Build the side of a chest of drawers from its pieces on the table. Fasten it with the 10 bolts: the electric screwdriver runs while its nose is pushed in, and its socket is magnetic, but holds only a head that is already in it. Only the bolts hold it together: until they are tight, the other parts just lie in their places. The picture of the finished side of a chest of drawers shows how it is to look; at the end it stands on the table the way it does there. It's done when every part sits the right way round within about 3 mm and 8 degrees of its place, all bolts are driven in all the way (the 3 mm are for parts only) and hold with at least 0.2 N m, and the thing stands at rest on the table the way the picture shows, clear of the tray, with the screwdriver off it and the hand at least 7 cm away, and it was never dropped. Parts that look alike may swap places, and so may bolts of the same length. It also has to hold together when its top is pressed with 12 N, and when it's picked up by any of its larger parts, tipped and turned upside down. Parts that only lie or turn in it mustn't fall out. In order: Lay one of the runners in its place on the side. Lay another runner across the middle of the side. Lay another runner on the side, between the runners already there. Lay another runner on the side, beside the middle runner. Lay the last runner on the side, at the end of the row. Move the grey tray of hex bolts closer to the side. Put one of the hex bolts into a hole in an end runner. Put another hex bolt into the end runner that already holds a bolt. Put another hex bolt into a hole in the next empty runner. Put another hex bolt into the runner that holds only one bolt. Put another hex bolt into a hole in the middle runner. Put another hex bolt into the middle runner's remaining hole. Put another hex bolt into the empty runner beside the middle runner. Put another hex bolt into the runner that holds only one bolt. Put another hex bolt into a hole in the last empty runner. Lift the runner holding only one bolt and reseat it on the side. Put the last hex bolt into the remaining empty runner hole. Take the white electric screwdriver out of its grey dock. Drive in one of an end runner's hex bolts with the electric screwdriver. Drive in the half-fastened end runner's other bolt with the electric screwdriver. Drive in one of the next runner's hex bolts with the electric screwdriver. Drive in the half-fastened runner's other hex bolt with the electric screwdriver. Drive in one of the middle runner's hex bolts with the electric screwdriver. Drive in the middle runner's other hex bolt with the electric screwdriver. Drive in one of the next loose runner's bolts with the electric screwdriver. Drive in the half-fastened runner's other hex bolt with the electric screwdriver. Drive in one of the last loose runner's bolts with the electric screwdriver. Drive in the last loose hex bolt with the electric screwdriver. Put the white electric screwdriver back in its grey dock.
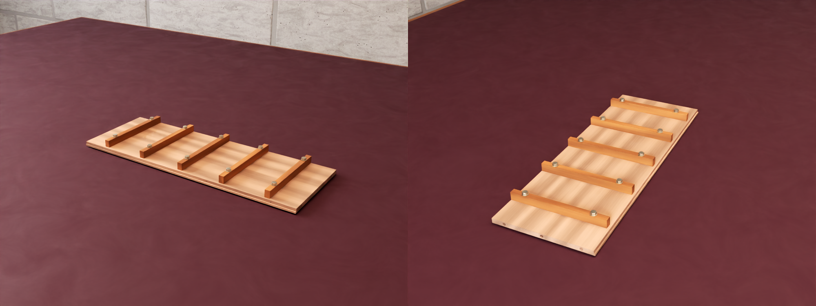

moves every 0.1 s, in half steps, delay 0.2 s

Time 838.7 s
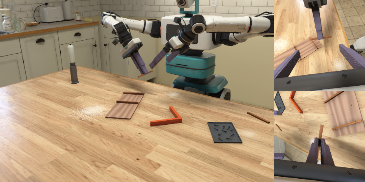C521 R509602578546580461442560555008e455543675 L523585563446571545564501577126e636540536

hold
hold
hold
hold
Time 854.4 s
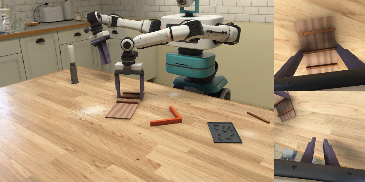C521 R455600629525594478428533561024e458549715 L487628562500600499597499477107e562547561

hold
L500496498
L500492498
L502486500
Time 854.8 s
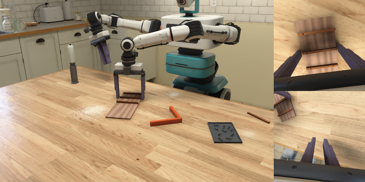C521 R455600629525594478428533561024e458549715 L487628562500600499597499477117e562547561

L504480500
L512476494500498500500
L524476489500496500500
L541478481500494500460
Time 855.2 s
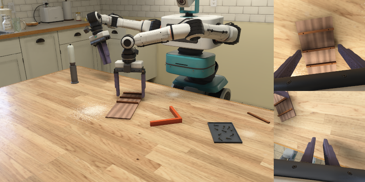C521 R455600629525594478428533561024e458549715 L488624561500600498597499477117e562545561

L559484472502490500460
L575490464502488500460e567468452
Re502494500 L585498460500488500460
L591500458500486498460
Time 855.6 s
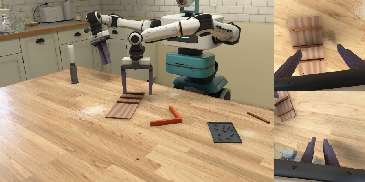C521 R455600629525594478428533561024e458549715 L499620556500600499599500483102e571539553

L595500457502486498460
L595500455502486498460
L595500457500486498471e589486470
L595500457500486498500
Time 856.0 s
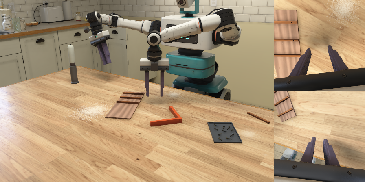C521 R455600629525594478428533561024e458549715 L519620547499600499600501493043e590534543

R500500500 L593500457500486498500
L593500459502486498500
L593500459500486498500e590502492
L593502457500486498500
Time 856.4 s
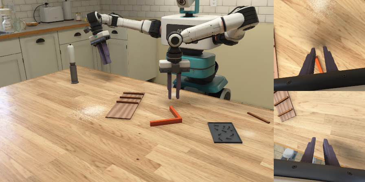C521 R455600629525594478428533561024e458548715 L540620538499600499600501504024e611532537

L593500457500486500500
L595500457500486500500e596534503
L595502457500486498500
L595502457500486498500
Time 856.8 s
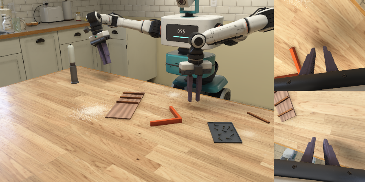C521 R455600629525594478428533561024e458548715 L562620528499600499599501515024e633535537

L593500457500486498500e581544520
L593500457500486498500
L593500455500486498500
L593500455500486498500
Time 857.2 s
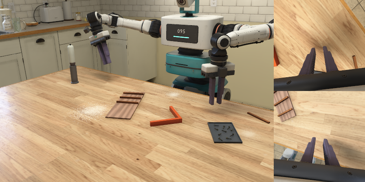C521 R455600629525594478428533561024e458548715 L583620519499600499597501526024e653544540

L595502457500486498500
L591502458500488498500
L583504462500488498500
L569512468500490498500
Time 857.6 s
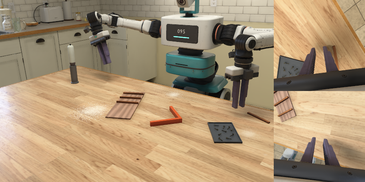C521 R455600629525594478428533561024e458548715 L604620509499600500593501536024e668553547

L553518475500492498500
L534520483500494500500
L518522490
L510520496
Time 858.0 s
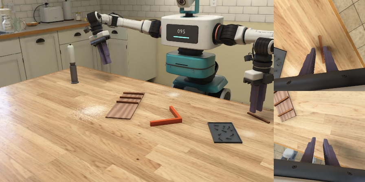C521 R455600629525594478428533561024e458548715 L618623503500600501590500543024e674558552

L504514498
L500510498
hold
hold
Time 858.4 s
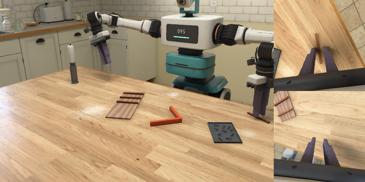C521 R455600629525594478428533561024e458548715 L620627502500600500590500543024e675559553

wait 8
L500502500
L498506500
L498508500
L500508500
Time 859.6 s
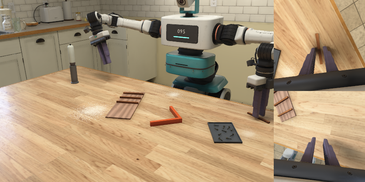C521 R455600629525594478428533561024e458548715 L620628502500600500590500543024e675559553

L500508500
hold
L500502500
L500500500500500500483
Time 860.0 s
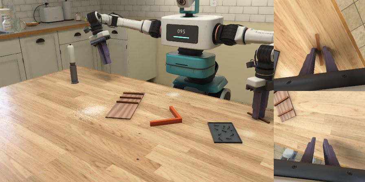C521 R455600629525594478428533561024e458548715 L620630502500600500590500543024e675559553

hold
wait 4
L500502500
L500502500500500500497
hold
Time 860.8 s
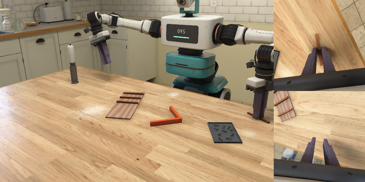C521 R455600629525594478428533561024e458548715 L620630502500600500590500543009e675559553

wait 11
L500500500
L500496500
L500490500
L498482500
L494474504
L482468511502504502500
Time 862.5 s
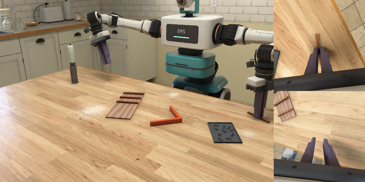C521 R455600629525594478428533561024e458548715 L620629502500600500590500543008e675559553

L467466521506510506500
L451470533508516510500
L437474542510520512500
L425480552512524514500
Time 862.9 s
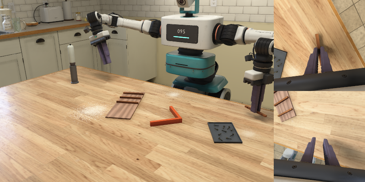C521 R455600629525594478428533561024e458548715 L616622504498600502592501540008e674558552

L416484558511526518500
L414484562511526520500
R500500500500498500500 L412484562509526522500e478482485
R504498494496494500500 L412484560509526522500
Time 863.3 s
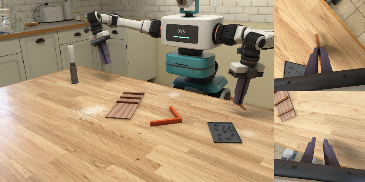C521 R455600629525594478428533561024e458548715 L600617515488599511597509524008e671555549

R512496486492488498540 L412484558509526522500
R525492477488478498540 L414484560509524524500
R535488465482468500540 L414482560507524524500
R545484453474458499540 L414482558505524524500e468484483
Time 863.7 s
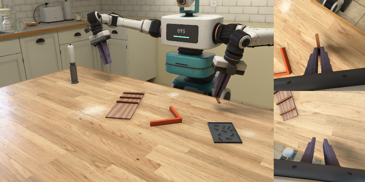C521 R456599628527594477425535557024e458548715 L580614529476595522597524505008e665552545

R552482445468452499540 L412484560505524526500
R558482442464448501540 L412484558505524528500
R562480440462448503540 L412484558505522528500
R562478438458450505523 L412484558503522528500e454492483
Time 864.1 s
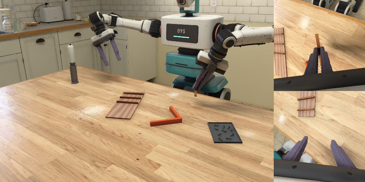C521 R466596618535588470413543524083e457548711 L560610542464588531590541488008e657549541

R560478438456450507500 L410484558503522528500
R560480440456452507500 L412482558501520530500
R560480440454454507500 L414484560501518530500
R558480442454456509500e493506472 L414484558501518530500e446508485
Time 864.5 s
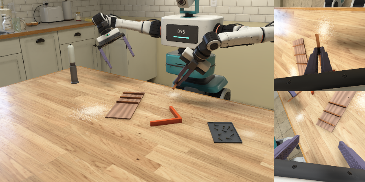C521 R480591605546579460412539475126e455549705 L540606555453578541577559475008e647548537

R556480444454460511500 L416484554499518528500
R549484451460468509500 L429488546499514526500
R537488461468476507500 L443492536499510522500
R525490473476484505500 L459494523500506516500
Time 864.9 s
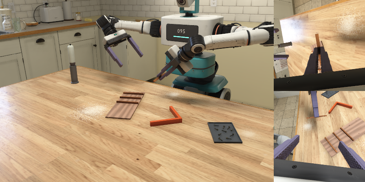C521 R493587592557567452425517436126e453551698 L521602569445567549558573464008e634549533

R516494484484490504500 L476496515500504510500
L488498508
R502500498
R500500500500500500500 L500500498
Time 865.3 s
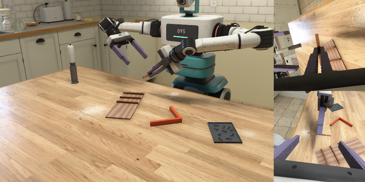C521 R499585585561560448435501424126e453554694 L512601575440561552546580461008e627553532

hold
R500500500
hold
hold
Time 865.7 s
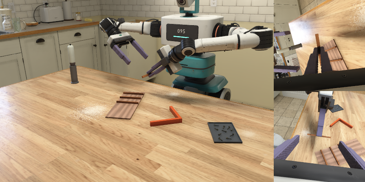C521 R500585585561560448435500424126e453554694 L511601575440560552546580461008e627553532

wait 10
L500500500504496496500
L500500500510490490500
L500500500520480483500e498484502
L500500500529470475500
L498500500539460465500
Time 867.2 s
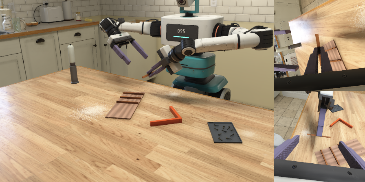C521 R500585585561560448435500424126e453554694 L511601575440560552550580466008e627552532

L500500500549452455500
L500500500553446451500e496468506
L500500500555442452500
L500500500555442450500
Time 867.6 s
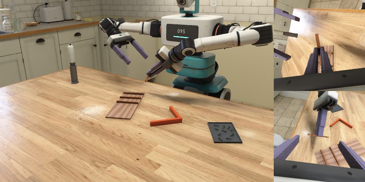C521 R500585585561560448435500424126e453554694 L511601575440560553574567507008e626548532

L500500500557444450500
L500500500557442450500e490466508
L500500500555442450500
L500498500555444450500
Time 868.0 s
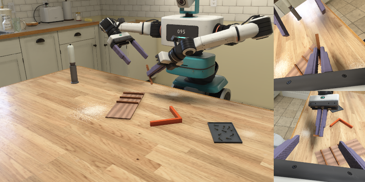C521 R500585585561560448435500424126e453554694 L511601575440560552575522562008e625541534

L500500500557442450500e488466512
L498500500557442450500
L500500500555444452500
L500500498555444452500e494484508
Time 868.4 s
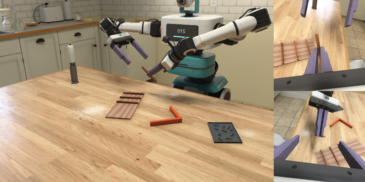C521 R500585585561560448435500424126e452554694 L511601575440560552538464585008e623533536

L500500500553446451500e498494504
L500500500547452459500e500500502
L500500500537460467500e500500500
L500500500527472475500
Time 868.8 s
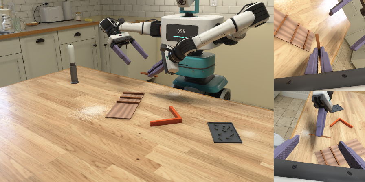C521 R500585585561560448435500424126e453554694 L511601575440560552483426565008e621529538

L500500500518484485500e500504498
L500500500510492492500
hold
hold
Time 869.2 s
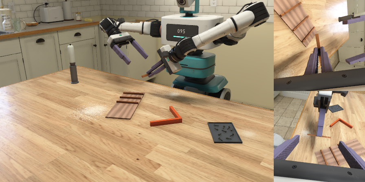C521 R500585585561560448435500424126e453554694 L511601575439560552455420541008e621529538

hold
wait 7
R504504496
R512512490
R525526479
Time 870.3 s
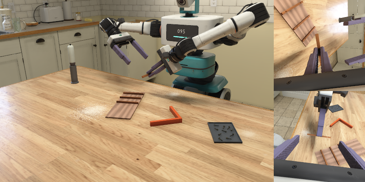C521 R500585585561560448435500424126e453554694 L511601575439560552454420539008e621530538

R537538467e499500466
R543542461
R541538465500502500500
R533532471
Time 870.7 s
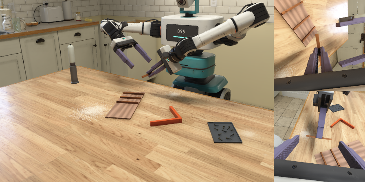C521 R505591581561560449435500424126e452554689 L511601575439560552454420539008e621530538

R525526479
R516518486
R508508494
R504502496
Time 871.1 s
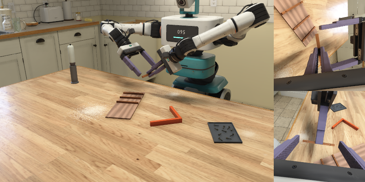C521 R513598574561560448435500424126e452556681 L511601575439560552454420539008e621530538

hold
hold
R500500500500500500476
hold
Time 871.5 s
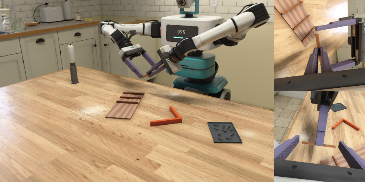C521 R514599573561560448435500424126e452556680 L511601575439560552454420539008e621530538

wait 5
R500500500500500500493
R500502500500500500504
hold
hold
hold
R500500500
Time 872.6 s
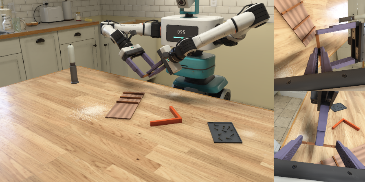C521 R514599573561560448435500424106e452556680 L511601575439560552454420539008e621530538

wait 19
L500500500500500500516
hold
hold
hold
hold
hold
hold
L502498498
L504494496
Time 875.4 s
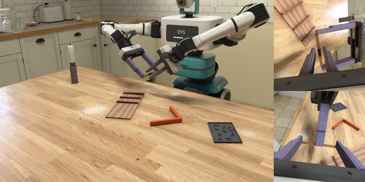C521 R514599573561560448435500424106e452556680 L511601575439560552454420539024e621530538

L510490492
L514486488e522504495
R496502496504502500500 L523484481498500500500e534512493
R490506490508506502500 L533484471496502500500
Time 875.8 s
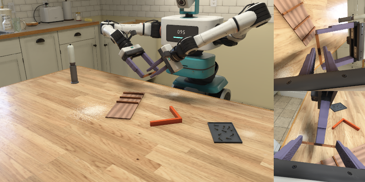C521 R514599573561560448435500424106e452556680 L513599573439560552454420539024e623530538

R481512475516514502500 L543486463492506500500e550520499
R471516463524522505500 L551490455488508502500e556530498
R461522449532530507500 L561500448484512502500e558532500
R452526439536538509500 L570504442478516499500
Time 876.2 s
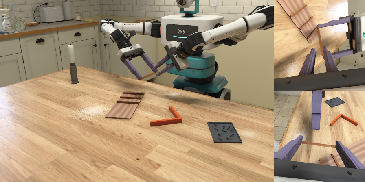C521 R511601569556565450429507430106e453553677 L521596567440562550456422544024e632533537

R444530432538544513500 L576510438476518499500
R442532430536548515500 L578512436474520501500e552530507
R442532426532550515500 L580514432474520499500
R442532426530552517500 L578514430474522499500
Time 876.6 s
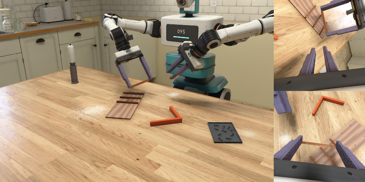C521 R500607555537582457411517457106e459544660 L537597553446570546462431561024e645538539

R444532430525552519500 L576512434474524499500
R448532435519552519500 L578514434476522497500
R456534445514544516500 L578514432476522497500
R465538457510534514500 L578512432476524497500e522506511
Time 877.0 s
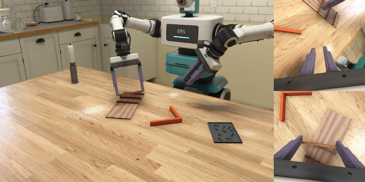C521 R488614540511594467401511498106e473539638 L555600538453579539474445579024e655544541

R477538471506522510500 L578512434476526495500
R486532484504514506500 L578512434478526495500
R494524492 L578512434478526495500
R498516498 L578512434478526495500
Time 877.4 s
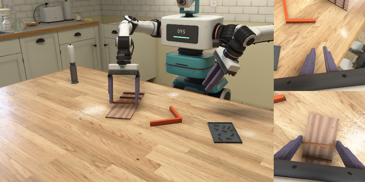C521 R481622531496596473402502521106e487545624 L573603523461586532488460591024e660546543

R498508500 L576512434480526495500e506498504
R500504500 L576512434480526493500
L576512432480526493500
L576514432480528493500
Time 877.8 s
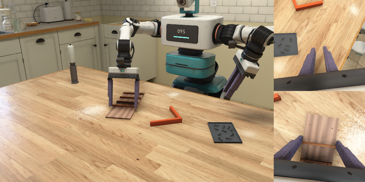C521 R481625531495596473403501523106e489548622 L590606509469592526505475597024e663548545

L578514432480528491500
L576512432482528492500
L576512432482528492500
L578512432482528490500e486490494
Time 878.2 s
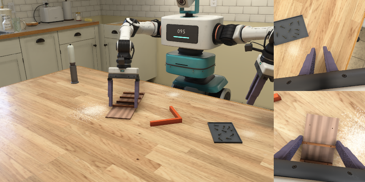C521 R481625530495596473403501523106e489548622 L608609494479596518524488596024e663549545

L578510432484528490500
L578510430484528490500
L576514432484528490500
L572512434484528488500
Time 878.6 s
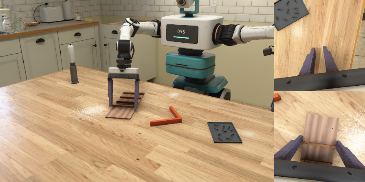C521 R481625531495596473403501523106e489549622 L626611479489599510544496590024e660548543

L562510442486524490500
L549508451490520492500
L535506463492514492500
L523504477494510494500
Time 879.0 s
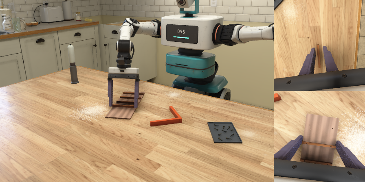C521 R481625531495596473403501523106e489548622 L642614466497600503560500580024e654548540

L512504486
L504502494
hold
hold
